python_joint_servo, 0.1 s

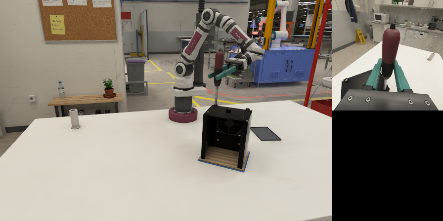R joints -37 24 105 -101 110 -84, 390 13 323, 33 -89 -31, -94 -35 0, 31. Camera 1206 -345 497, -92 19 -34, 20 98 -1
arm.servo_j([-0.639, 0.419, 1.839, -1.771, 1.927, -1.459])
arm.gripper.move(0.031)

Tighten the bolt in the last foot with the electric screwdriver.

arm.servo_j([-0.638, 0.415, 1.837, -1.768, 1.925, -1.462])
arm.gripper.move(0.000)
